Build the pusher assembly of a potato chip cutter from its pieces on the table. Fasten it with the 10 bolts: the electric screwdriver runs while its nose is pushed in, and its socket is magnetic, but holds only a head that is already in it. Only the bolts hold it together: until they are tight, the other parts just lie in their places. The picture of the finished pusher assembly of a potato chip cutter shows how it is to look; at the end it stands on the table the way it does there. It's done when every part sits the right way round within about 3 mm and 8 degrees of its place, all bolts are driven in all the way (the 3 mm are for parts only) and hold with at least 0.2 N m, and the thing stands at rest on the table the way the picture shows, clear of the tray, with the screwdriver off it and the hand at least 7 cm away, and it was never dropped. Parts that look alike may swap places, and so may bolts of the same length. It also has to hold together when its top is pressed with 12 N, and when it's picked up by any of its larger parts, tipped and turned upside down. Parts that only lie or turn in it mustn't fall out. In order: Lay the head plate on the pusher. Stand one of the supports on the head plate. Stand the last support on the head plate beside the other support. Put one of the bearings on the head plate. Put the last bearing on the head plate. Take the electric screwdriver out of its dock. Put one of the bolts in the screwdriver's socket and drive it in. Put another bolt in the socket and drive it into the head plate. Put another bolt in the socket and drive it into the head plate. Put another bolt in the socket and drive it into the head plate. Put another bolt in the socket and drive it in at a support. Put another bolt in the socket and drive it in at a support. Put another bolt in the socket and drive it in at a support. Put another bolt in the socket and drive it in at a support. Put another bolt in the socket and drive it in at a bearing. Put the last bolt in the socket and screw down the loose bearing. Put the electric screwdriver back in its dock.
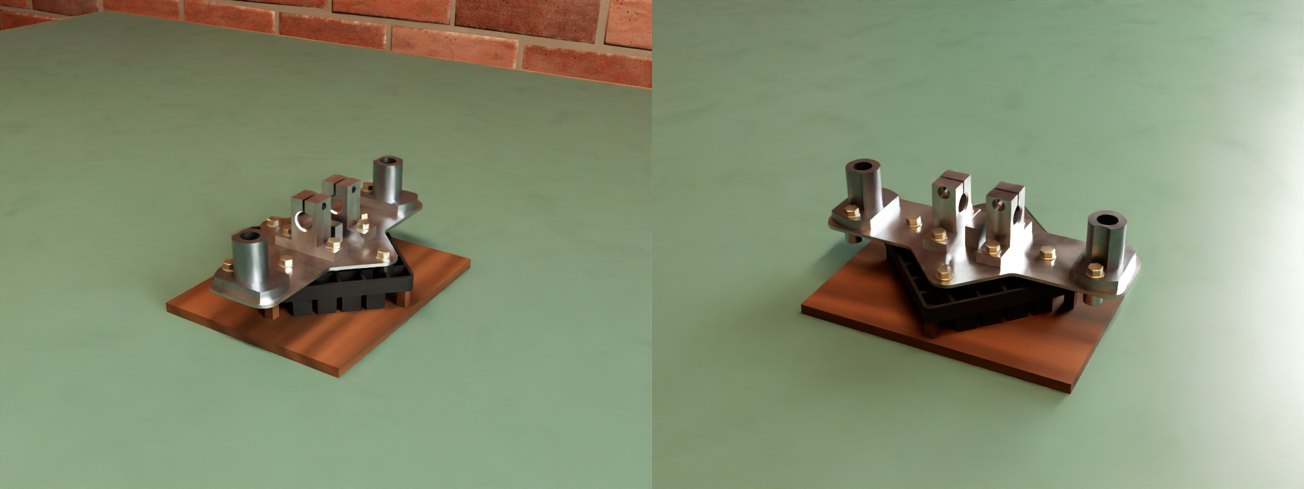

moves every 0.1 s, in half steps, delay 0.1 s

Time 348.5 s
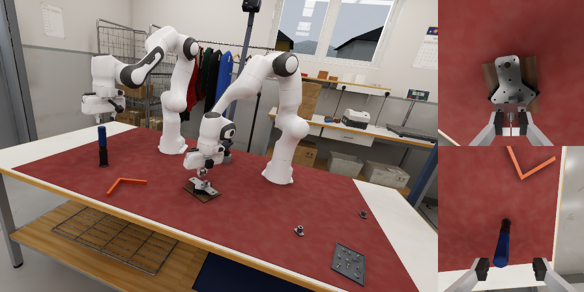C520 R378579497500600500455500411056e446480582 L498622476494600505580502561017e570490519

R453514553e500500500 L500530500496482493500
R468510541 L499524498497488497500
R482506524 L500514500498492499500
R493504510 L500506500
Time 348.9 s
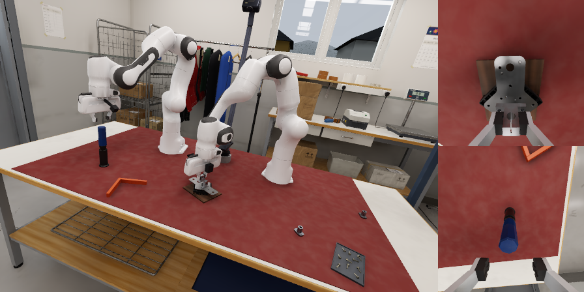C520 R367582508500600500455500410056e445480582 L498629476499600501570500572017e564494520

R497502505500500500500
hold
hold
hold
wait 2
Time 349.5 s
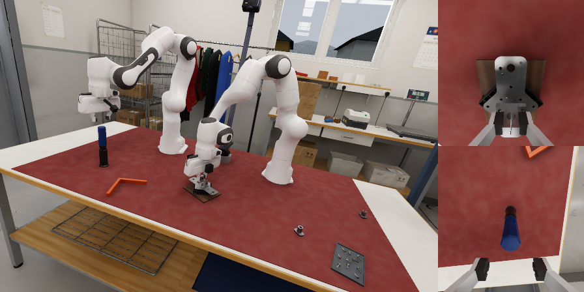C520 R366582509500600500455500410056e445480583 L498629476499600501569500572017e563494520

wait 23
L500502500
L500506500
L501510502499500498500
L501514502
L498514501
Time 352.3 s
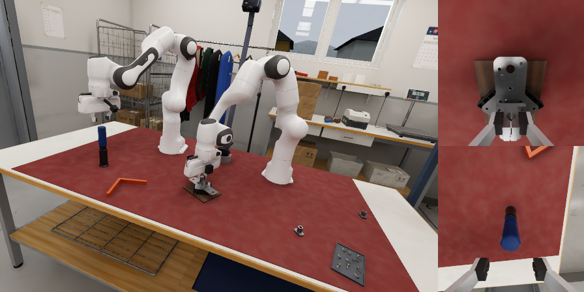C520 R366582509500600500455500410056e445480583 L498631476500600501569499572017e562495520

L500510500
L500506500
L498504501
L500504500
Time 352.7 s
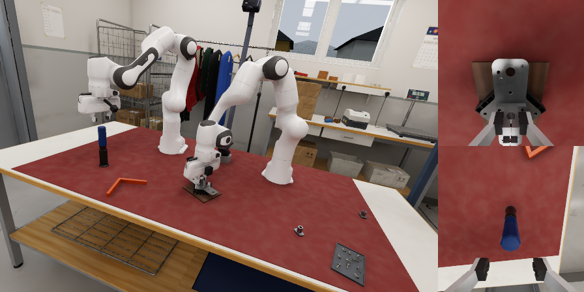C520 R366582509500600500455500410056e445480583 L498632476500600501569500572017e561496520

hold
L500502500
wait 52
L500502500500502500515
L500502500500502500511
hold
